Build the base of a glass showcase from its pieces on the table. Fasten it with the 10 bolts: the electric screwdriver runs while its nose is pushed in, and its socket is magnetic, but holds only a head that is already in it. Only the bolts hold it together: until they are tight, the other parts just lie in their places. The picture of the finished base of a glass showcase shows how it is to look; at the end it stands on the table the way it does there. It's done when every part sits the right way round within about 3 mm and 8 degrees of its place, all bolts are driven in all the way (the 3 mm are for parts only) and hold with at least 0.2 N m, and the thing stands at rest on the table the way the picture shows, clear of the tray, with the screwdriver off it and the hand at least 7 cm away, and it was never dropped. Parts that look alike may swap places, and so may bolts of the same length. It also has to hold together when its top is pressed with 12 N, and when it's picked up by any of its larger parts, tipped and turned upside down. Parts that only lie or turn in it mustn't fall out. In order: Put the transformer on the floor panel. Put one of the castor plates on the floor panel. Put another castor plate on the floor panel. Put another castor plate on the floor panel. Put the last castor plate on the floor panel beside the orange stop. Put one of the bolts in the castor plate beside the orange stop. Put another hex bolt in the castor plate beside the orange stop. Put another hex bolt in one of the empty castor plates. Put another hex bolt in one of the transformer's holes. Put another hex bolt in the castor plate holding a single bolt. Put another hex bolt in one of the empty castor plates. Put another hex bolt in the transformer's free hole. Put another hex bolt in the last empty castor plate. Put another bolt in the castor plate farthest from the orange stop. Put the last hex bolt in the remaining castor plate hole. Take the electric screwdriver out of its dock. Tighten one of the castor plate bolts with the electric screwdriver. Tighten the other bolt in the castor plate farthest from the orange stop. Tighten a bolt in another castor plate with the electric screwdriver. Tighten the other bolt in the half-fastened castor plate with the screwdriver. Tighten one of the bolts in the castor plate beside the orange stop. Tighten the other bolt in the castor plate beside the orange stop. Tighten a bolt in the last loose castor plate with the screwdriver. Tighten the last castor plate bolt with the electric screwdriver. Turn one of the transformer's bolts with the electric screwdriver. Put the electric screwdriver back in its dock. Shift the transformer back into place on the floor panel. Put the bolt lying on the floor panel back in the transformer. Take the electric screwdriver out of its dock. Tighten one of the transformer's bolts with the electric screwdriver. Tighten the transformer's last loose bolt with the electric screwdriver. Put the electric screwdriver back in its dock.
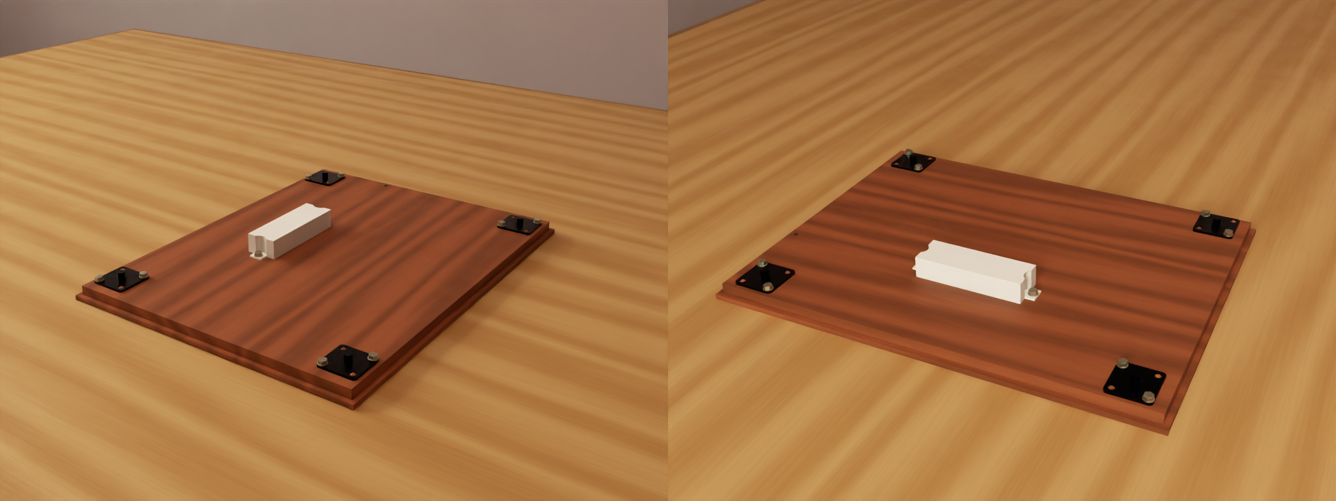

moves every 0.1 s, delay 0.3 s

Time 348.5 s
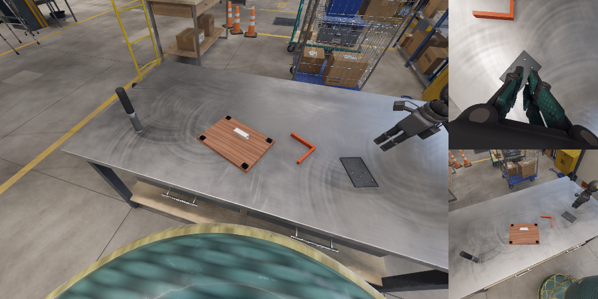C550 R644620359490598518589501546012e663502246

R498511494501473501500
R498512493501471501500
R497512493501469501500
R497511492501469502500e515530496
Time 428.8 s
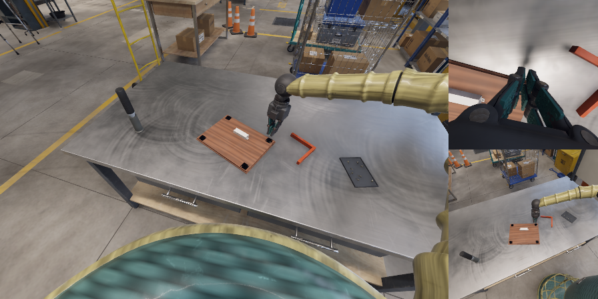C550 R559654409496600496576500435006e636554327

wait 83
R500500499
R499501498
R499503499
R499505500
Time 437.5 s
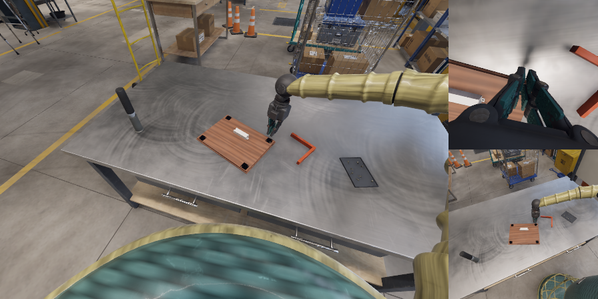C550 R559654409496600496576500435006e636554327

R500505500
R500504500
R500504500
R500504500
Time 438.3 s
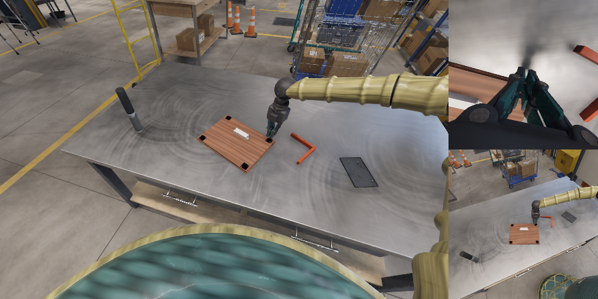C550 R559657408496600496576500435006e636556327

hold
hold
hold
hold
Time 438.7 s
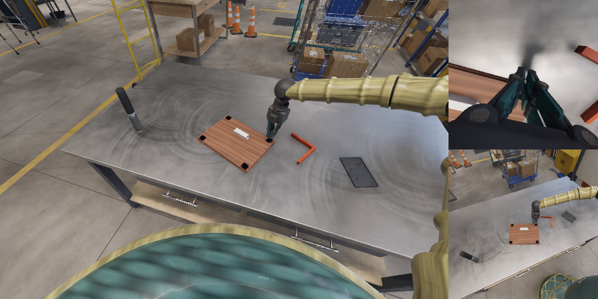C550 R559658408496600496576500435006e636556327

hold
hold
hold
hold
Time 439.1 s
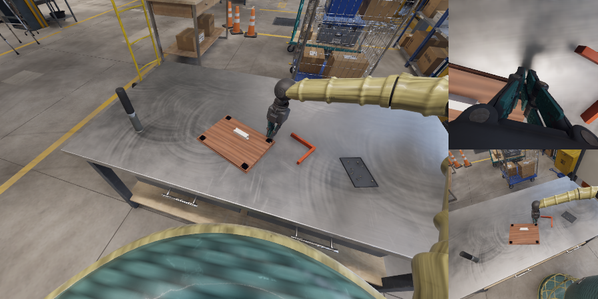C550 R559658408496600496576500435006e636556327

hold
hold
hold
hold
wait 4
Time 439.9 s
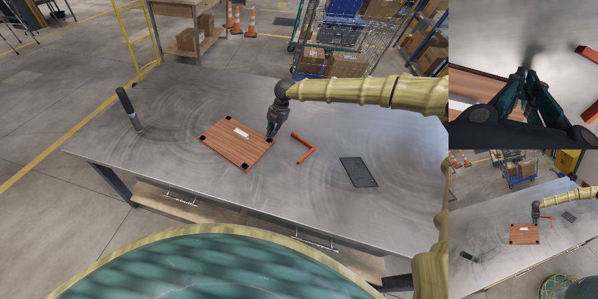C550 R559658408496600496576500435006e636556327

hold
hold
hold
hold
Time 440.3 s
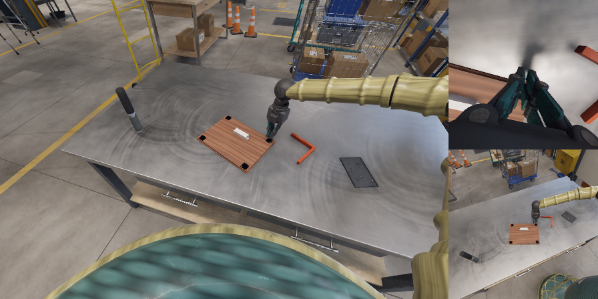C550 R559658408496600496576500435006e636556327

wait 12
R499500500500500500514
R499500500500500500507
hold
hold
R500500499
hold
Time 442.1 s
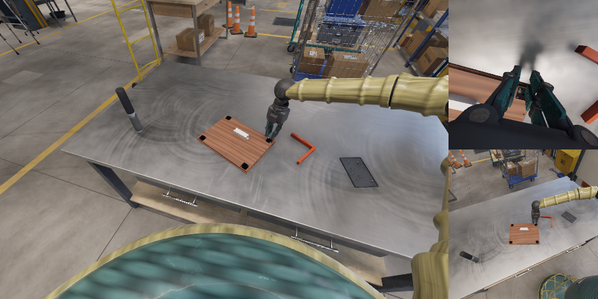C550 R559658408496600496576500435020e636556327

hold
hold
hold
hold
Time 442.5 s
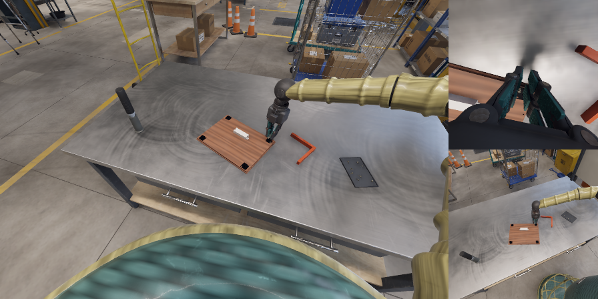C550 R559658408496600496576500435013e636556327

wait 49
R500499500
R500497500
R501493500500500499503
R503486498501502499503
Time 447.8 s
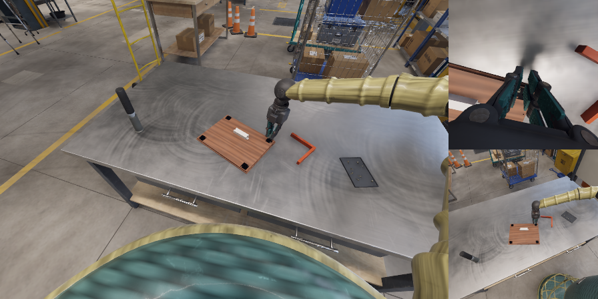C550 R559658408496600496576500435013e636556327

R508482494503505498503
R518483489505509495496
R528488483507514492500
R537493477509519489500
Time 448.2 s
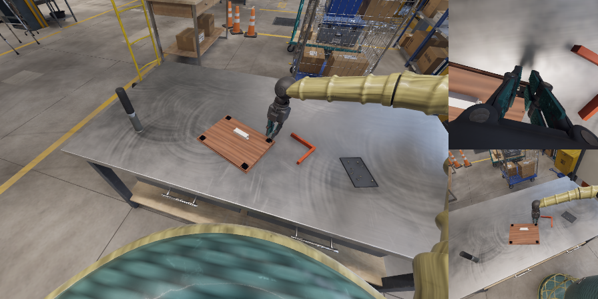C550 R560655408497600496575500434016e637554326

R543496472509523487500e519480476
R544497471508524485500
R544498472507525483500
R544497472506525482500
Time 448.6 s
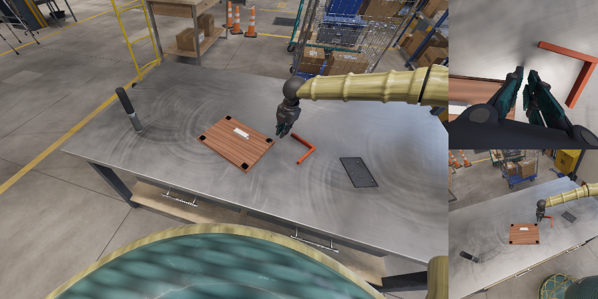C550 R572650401508599506560500420012e644545318

R543496472504525481500e500488495
R543496472502526481500
R542499473500526481500
R541499474498525481500
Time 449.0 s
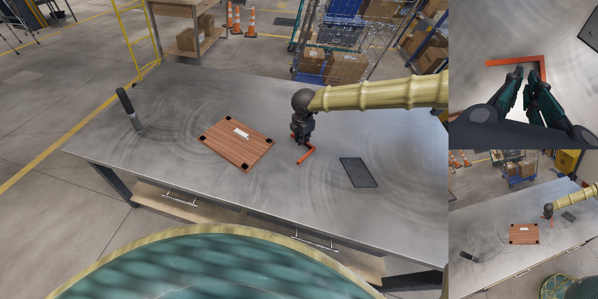C550 R591650388534594510527500404012e648538310

R541499474497525481500
R542498474495526481500e493504509
R542499476493525482500
R540503479492524483500e482498517
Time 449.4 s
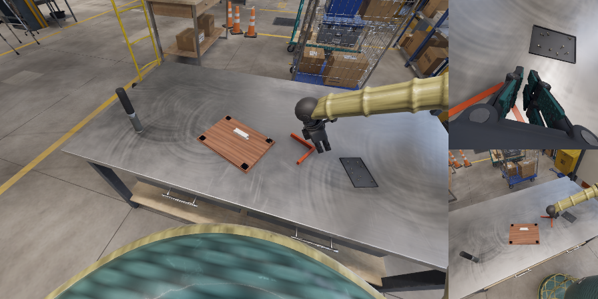C550 R609649376559581494490500401012e647535310

R534507483492521485500e472492523
R525510488493517488500e474497522
R517512491495512492500
R510510495497506496500
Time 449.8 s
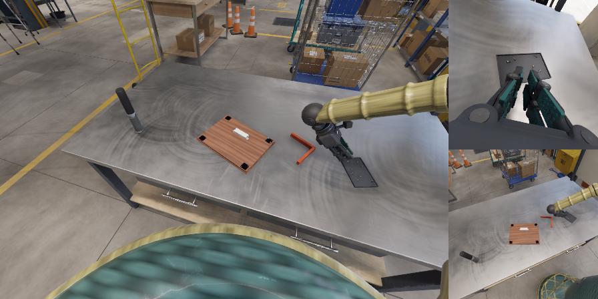C550 R627649366569562464455499411012e643535314

R504505499499502499500
R500501500
hold
hold
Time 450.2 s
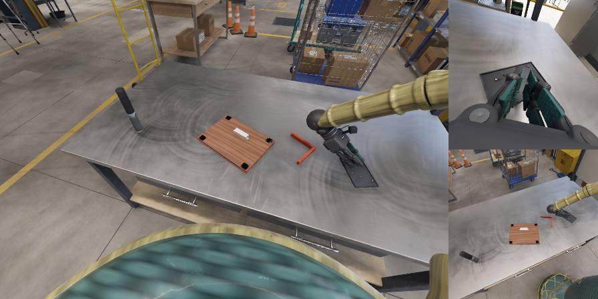C550 R636653362568550447439500421012e637536320

hold
R499500500
hold
hold
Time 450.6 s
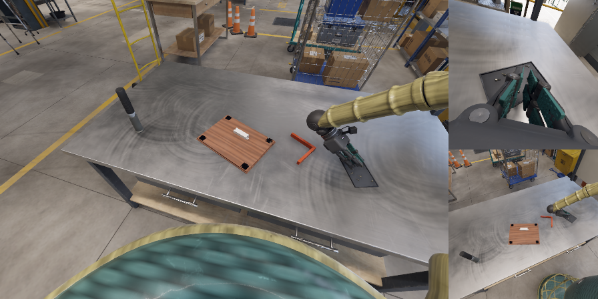C550 R636654362568550447439500421012e637537321

hold
hold
hold
hold
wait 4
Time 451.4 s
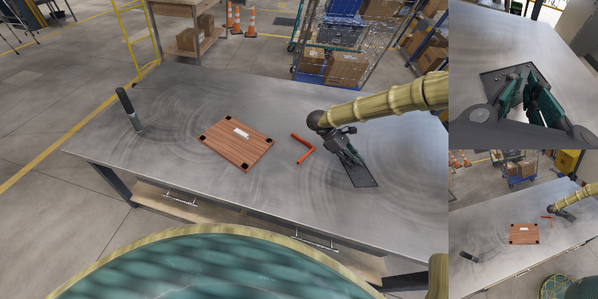C550 R636654362568550447439500421012e637537321

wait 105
R500500499
R501501499
R502503498
R503505498
R503506498500501500500
R502506498
R500505499
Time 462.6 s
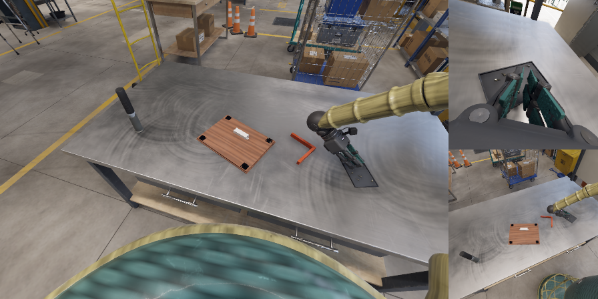C550 R637655361568550447439500421012e637537321

R500504500
hold
R499501500
R499500500
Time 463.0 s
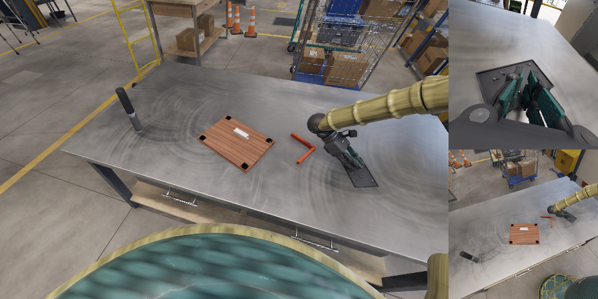C550 R638657361568550446438500422012e638539321

hold
hold
hold
hold
hold
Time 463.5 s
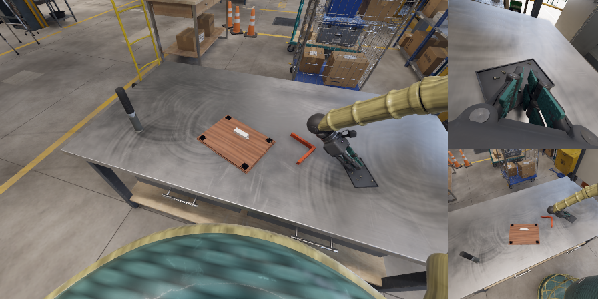C550 R638658361568550446438500422012e638539321

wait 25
R500500500500500499488
hold
hold
hold
hold
hold
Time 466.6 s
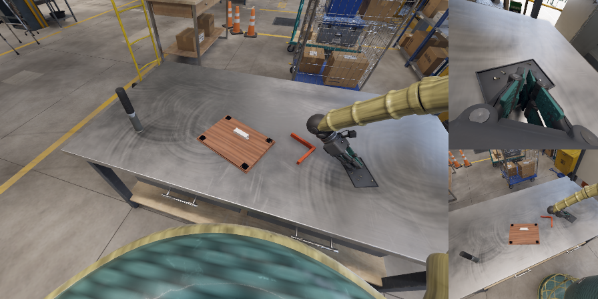C550 R638658361568550446438500422006e637539322

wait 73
R499499500
R499497500
R500495500
R500489500
R499482500500500501500e493481498
R494477500501501502500e487471499
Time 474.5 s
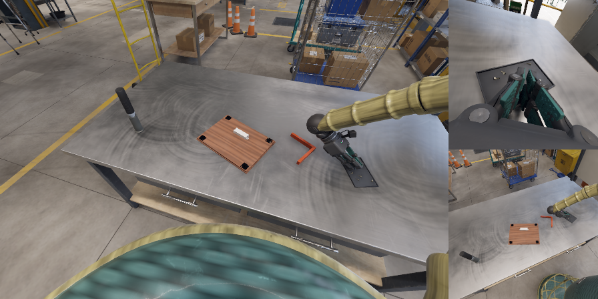C550 R638657361568550446438500422006e637539322

R487476499502501502500
R477483499504502505500
R469491498505504507500
R461496498507505509500
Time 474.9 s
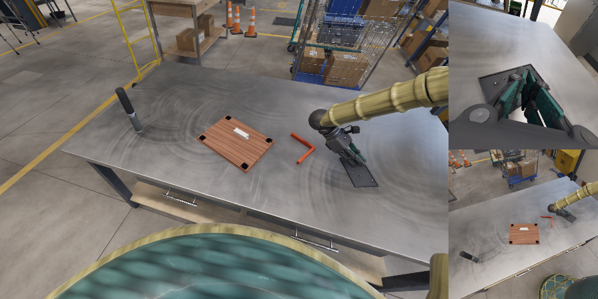C550 R637651361567551446438500422006e635532320

R454498499509506510500
R451498497510506511500
R450499496510506512500
R451500497510507511500
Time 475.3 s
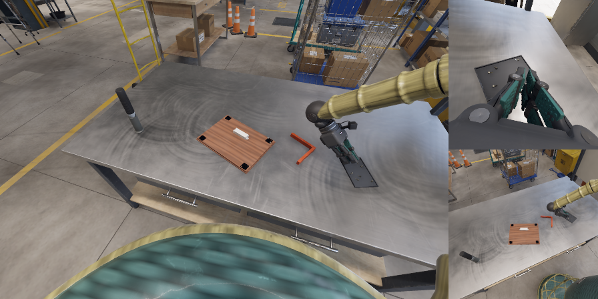C550 R624646360560561448434500424006e635526317

R451500497511507511500
R449500496511506511500
R449501495511506511500
R449502495511506510500
